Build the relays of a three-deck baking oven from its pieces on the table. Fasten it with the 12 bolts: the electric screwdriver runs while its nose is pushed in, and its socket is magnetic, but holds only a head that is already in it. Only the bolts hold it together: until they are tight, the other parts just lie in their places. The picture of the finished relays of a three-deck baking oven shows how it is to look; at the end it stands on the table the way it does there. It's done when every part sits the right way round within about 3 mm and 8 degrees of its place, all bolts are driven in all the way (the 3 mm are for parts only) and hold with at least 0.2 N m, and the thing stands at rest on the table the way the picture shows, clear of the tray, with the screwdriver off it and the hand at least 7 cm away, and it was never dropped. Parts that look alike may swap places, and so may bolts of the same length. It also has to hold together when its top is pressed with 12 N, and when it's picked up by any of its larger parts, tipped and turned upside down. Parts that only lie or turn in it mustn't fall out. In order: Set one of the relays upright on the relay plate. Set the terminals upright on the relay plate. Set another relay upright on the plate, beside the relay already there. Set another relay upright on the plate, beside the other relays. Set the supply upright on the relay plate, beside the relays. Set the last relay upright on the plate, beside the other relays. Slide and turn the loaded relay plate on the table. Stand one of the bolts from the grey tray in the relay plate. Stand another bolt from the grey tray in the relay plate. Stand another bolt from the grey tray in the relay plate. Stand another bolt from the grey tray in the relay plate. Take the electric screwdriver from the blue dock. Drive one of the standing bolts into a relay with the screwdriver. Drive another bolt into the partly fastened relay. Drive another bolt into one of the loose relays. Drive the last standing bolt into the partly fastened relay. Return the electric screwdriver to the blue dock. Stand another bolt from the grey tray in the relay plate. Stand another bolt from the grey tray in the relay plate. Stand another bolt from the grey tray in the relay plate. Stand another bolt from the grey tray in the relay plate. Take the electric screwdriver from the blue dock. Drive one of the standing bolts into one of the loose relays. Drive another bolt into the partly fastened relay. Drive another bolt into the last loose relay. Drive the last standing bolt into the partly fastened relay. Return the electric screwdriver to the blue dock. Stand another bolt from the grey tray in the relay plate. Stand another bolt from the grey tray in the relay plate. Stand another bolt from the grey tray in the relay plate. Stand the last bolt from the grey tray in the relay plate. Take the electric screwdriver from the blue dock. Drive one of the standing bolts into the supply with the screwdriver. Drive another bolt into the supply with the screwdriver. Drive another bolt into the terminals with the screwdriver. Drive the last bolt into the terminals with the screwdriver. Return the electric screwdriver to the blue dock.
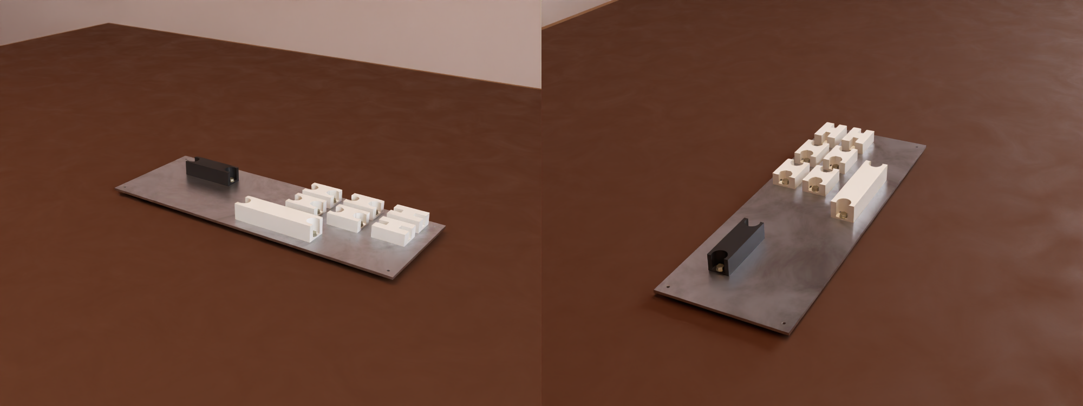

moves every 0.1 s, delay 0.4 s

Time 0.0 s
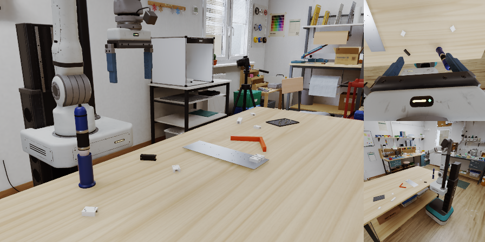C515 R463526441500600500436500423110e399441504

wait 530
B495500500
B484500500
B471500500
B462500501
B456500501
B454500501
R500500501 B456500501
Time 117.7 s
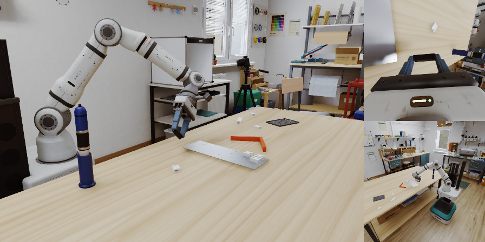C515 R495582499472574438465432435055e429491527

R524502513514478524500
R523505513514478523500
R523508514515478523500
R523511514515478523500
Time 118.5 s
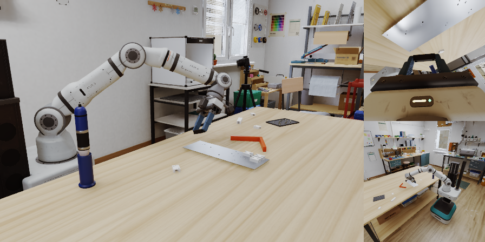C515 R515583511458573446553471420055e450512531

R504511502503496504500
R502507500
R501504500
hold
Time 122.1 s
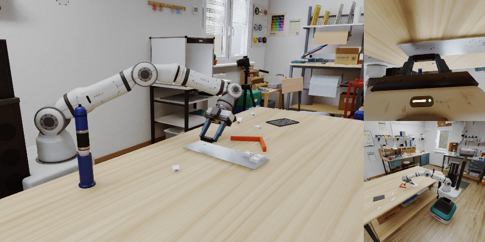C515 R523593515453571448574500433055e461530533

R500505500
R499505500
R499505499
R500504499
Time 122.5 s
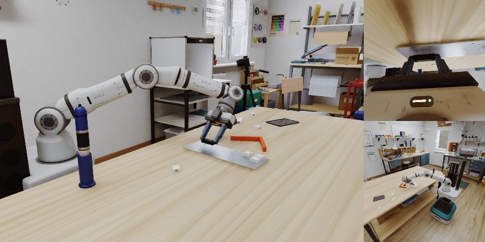C515 R523595514452570447574500433055e462532533

R500503499
R500500500
hold
hold
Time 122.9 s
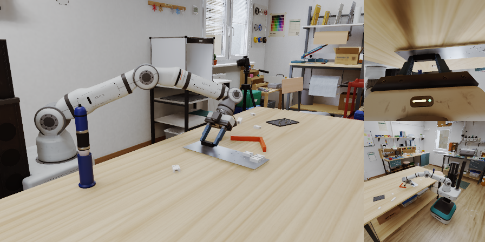C515 R523597514452570447574500433055e462533533

hold
hold
hold
hold
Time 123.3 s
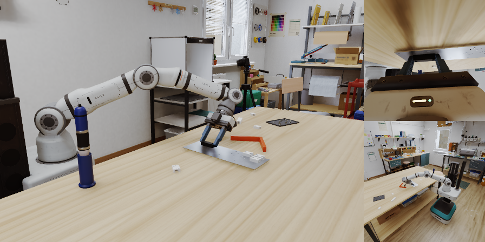C515 R523597514452570447574500433055e462533533

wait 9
R500500499500500500514
R500500499500500500504
R500499499
R500498500
R500495501
R500491501
R499487501
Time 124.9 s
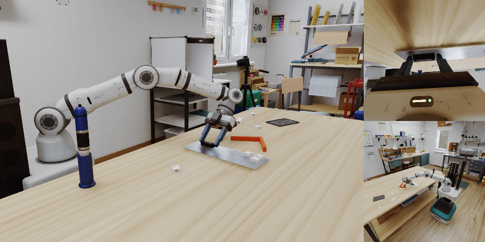C515 R523597514452570447574500433065e462533533

R499487500
R499488500
R500492500
R500494500
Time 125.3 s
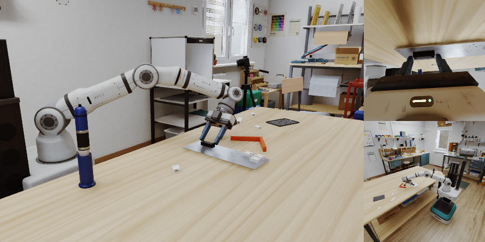C515 R523595514452570447574500433059e461532533

hold
hold
hold
hold
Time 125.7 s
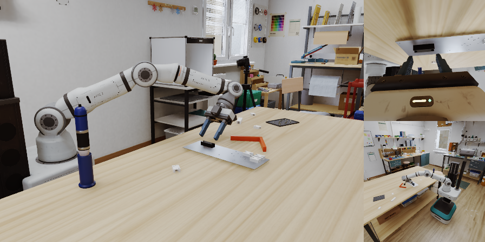C515 R523590514452570447574500433059e461530533

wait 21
R500499500
R500498499501501499500
R499497497502501497503
R497495493505501493500
R494495489508502488495
R491496483513504482500
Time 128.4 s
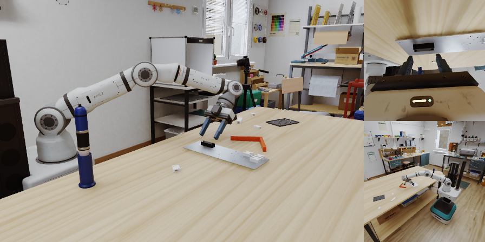C515 R523590514452570447574500433059e461530533

R488498480516505479493
R485498478517507477500
R484500476517508478500
R483500471515509479500
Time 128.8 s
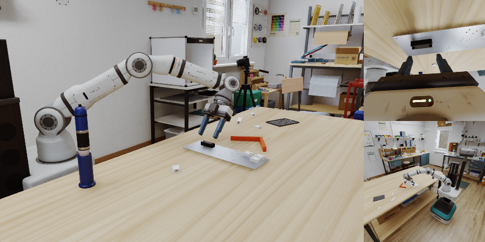C515 R521588511461580455572496431058e456521530

R482500466512510481496
R481501461510512483500
R481501458509514485500
R480501457509514485500
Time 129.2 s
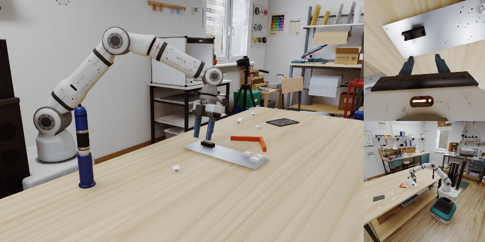C515 R515588501486597479562492422055e439499519

R479501460509513484500
R480501465509511481500
R482500471510509479497
R485499477509507479500
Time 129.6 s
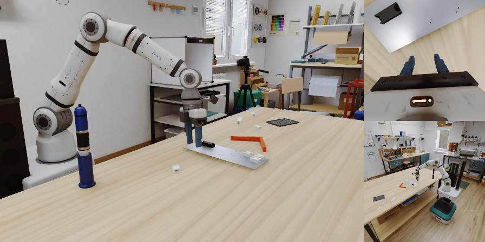C515 R507589485508599494545491411051e424488509

R488500480508506480500
R490502483508505480500
R490504485508504481500
R492506486508503482500
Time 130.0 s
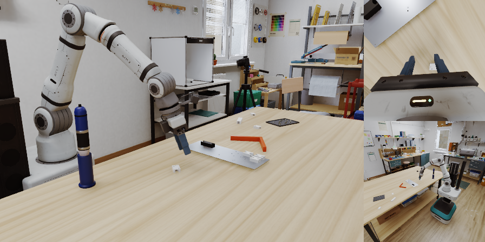C515 R499589471535593504528494404048e410482502

R495509489506503485500
R498510491504502490500
R499509496502501495500
R500506499
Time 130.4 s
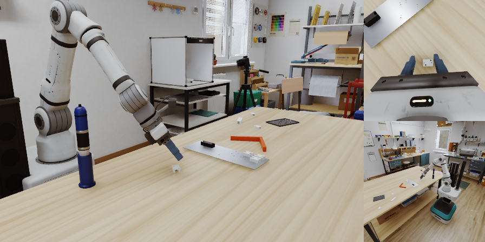C515 R494590464560579511520498402048e403480498

hold
hold
hold
R500500500
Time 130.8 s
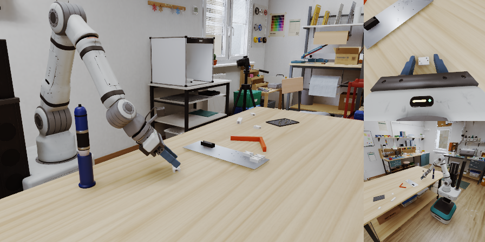C515 R493594461570571513517501402048e405482492

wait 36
R500501500
R500502501
R500504501
R499506501
R499507501
R499507501
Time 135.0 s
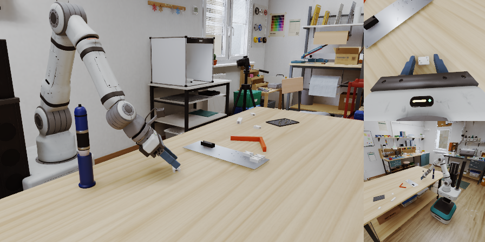C515 R493595461570571513517501402048e405483492

R499507501
R500506501
hold
R500501500
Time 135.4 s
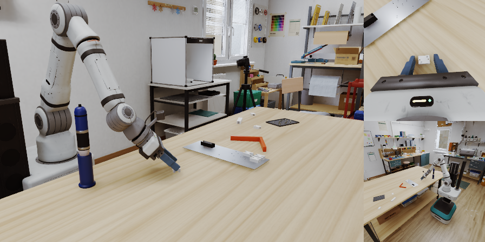C515 R493597461570571513517501402048e406483491

R500500500499500500493
hold
hold
R500500500500500500493
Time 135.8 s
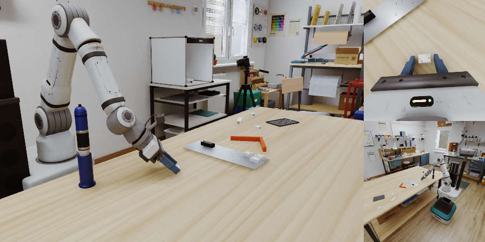C515 R492599461570571513517501402048e408484490

R500500500500500500493
R500500500500500500493
R500500500500500500493
R500500500500500500493
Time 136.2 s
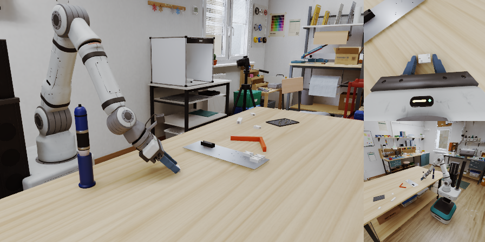C515 R492600461570571512517500402041e408484490

hold
hold
hold
hold
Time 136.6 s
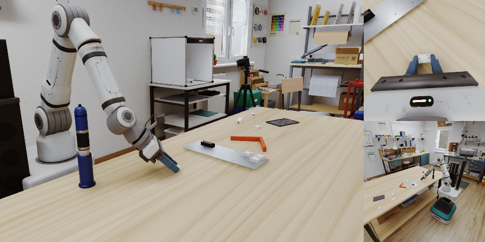C515 R492600461570571512517500402031e408484490

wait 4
R500499500
R500497500
R500495500500500501500
R500494500500499503500
R501495500499499508500
R501496501498500513500
R501496501497500517500
R500497500496500520500
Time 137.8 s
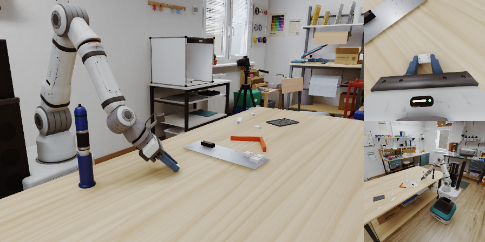C515 R492599461569571512517500402031e407484491

R500499499496500521500
R501501499495500523500
R500501499495500526500
R500501499494501529500
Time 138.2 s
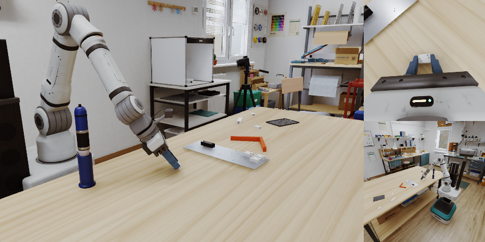C515 R493597462556582511518501402031e407483494

R499501499493501529500
R499501499494500529500
R499501500494500529500
R500502500494500529500
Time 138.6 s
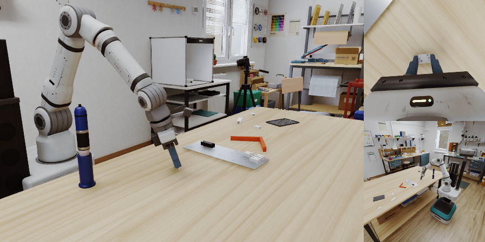C515 R493596462527596506519501402031e413485496

R501502501494500529500
R501501500495500528500
R500501500495500527500
R499502500496500524500
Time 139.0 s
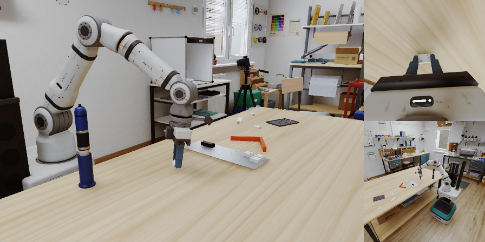C515 R493597461485599498518501402031e427493496

R499504500497500520500
R499504500498500513500
R499505501499500507500
R498504500500500503500
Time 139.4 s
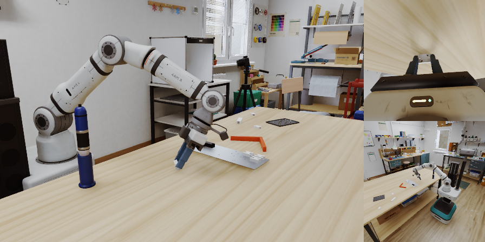C515 R493597462448585491518500402031e444509495

R499503500500500501516
hold
hold
hold
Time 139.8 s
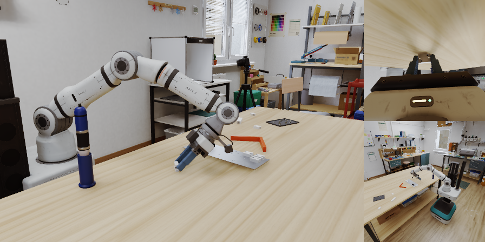C515 R493598462431572488518500402031e452520495

hold
hold
hold
R500500500
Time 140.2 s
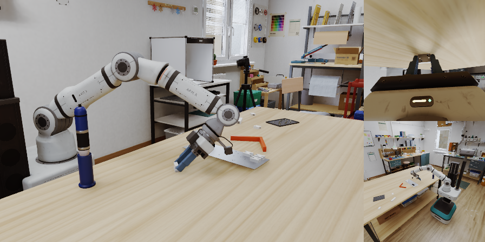C515 R493599462430571488518500402031e452520495

hold
hold
hold
hold
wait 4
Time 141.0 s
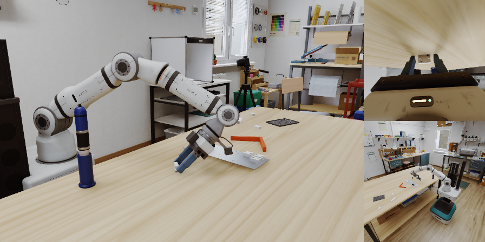C515 R493599462431571488518500402047e452520495

hold
R500498500
R500495500
R500491500
R500487501501500497500
R500485501502500493500
R499484500502500487500
R499488499503500481500
R499492500505500475500
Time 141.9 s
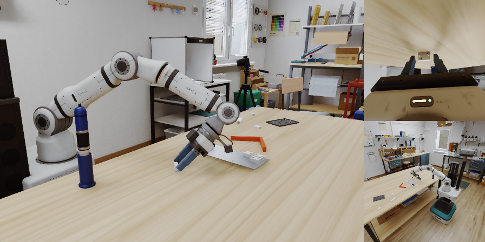C515 R493597462431571488518500402047e452519495

R499495501506500471500
R499495500506500469500
R499495499506500468500
R499496499506500469500
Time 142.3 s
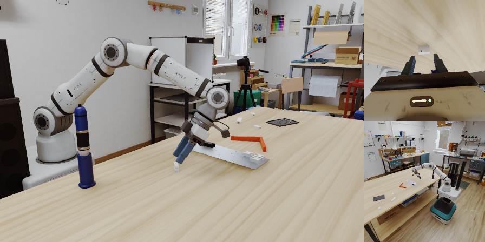C515 R493591462448585491518500402047e444509495

R500496500506500469500
R500496501506500469500
R499496500506500469500
R499496499506500471500
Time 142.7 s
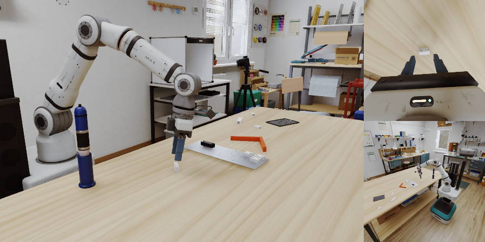C515 R492590462490599499518501402047e425491497

R499497499505500474500
R500500499505500476500
R500502499504500477500
R500505499503500481500
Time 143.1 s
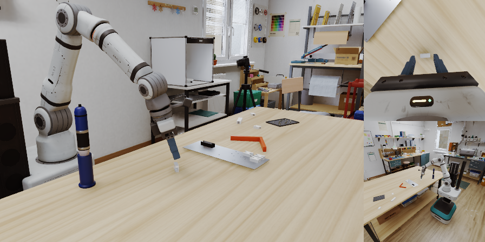C515 R492588462534594507518501402047e408482498

R500506499502500487500
R500507499501500493500
R500507499
R500504500500500499500
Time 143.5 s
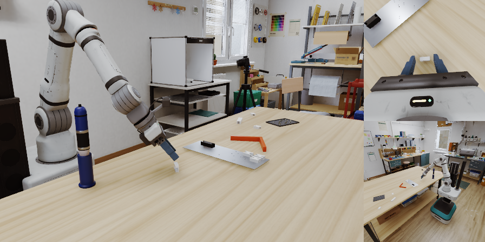C515 R491589461563577512518500402047e401480497

hold
hold
hold
hold
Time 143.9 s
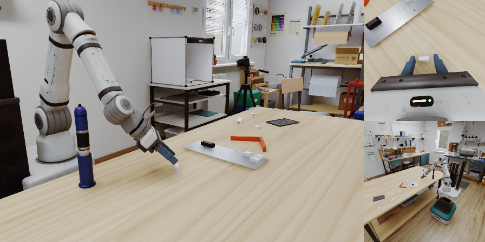C515 R491592461569571513518500402047e402481494

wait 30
R500501501
R500502501
R500505501
R501507501
R501509501
R500510500
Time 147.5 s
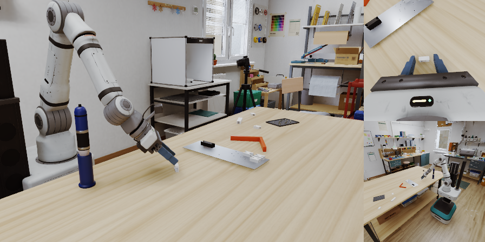C515 R491592461570571513518500402047e402481494

R500511500
R500510500
R500507500
R500504500
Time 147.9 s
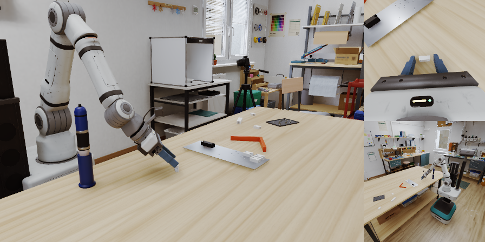C515 R491595461570571513518500402047e404482493

hold
hold
R500500500500501500493
hold
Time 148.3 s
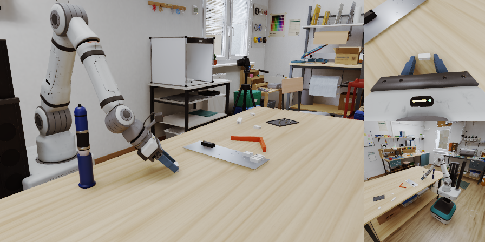C515 R491599461570571513518500402047e406484491

hold
R500500500500500500493
hold
R500500500500500500493
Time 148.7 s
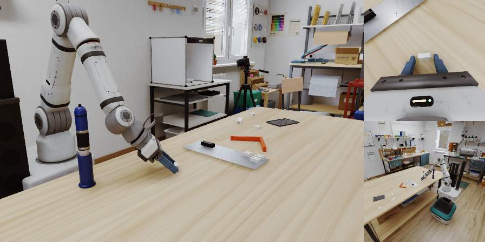C515 R491599461570571512517500402047e407484490

hold
hold
hold
R500499500500500500493
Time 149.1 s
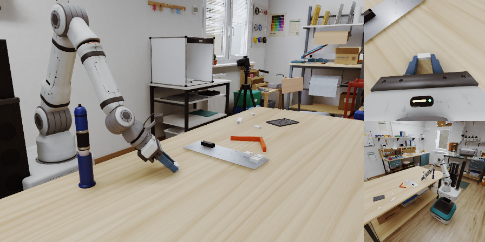C515 R491599461570571512517500401033e407484491

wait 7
R500498500
R500496500
R501491501501500500500
R502485502502501500500
R506481503505504501500
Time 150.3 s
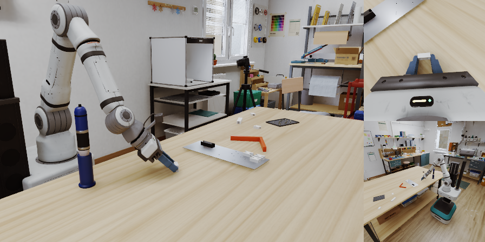C515 R491599461570571512517500401031e407484491

R511482504510507503500
R517487506516512505500
R522492508521516506500
R525496509524519508500
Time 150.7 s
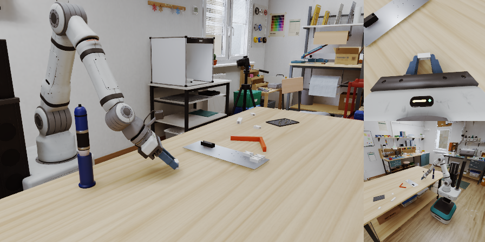C515 R492595462570571513516501401031e405482492

R526499510526520509500
R526499510526521509500
R526498509526521510500
R527497509526522511500
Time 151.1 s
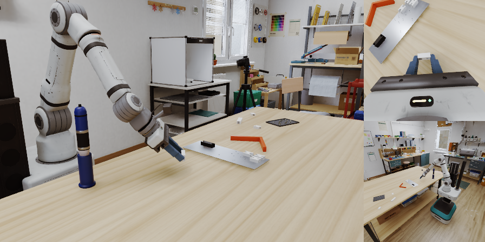C515 R498590464568572517500523403031e406482494

R528498509526522512500
R529498510525522512500
R529499510525521512500
R528499511525521513500
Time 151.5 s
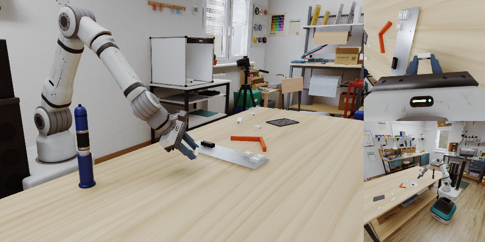C515 R509589468564573524468554422031e413486493

R528499510524522514500
R527498510523522514500
R526498509523522515500
R526498509523521515500
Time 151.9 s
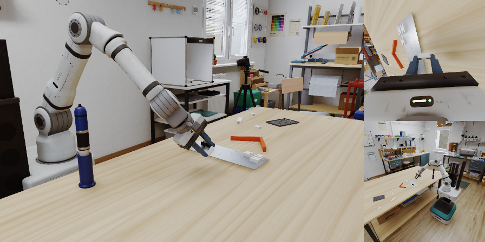C515 R521588472560573532438568460031e421491491

R527499510523521516500
R527498511523521517500
R527498510522521517500
R525499509520520516500
